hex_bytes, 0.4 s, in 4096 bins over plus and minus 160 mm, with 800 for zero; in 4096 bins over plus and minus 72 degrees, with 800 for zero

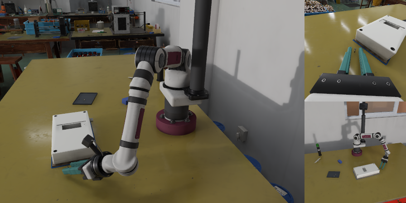R -256 519 651, -78 44 45, 49 -2 87, 22. Camera 1303, 0 41 91, 100 0 0

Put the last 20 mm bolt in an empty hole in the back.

84E8077D980554E810B95
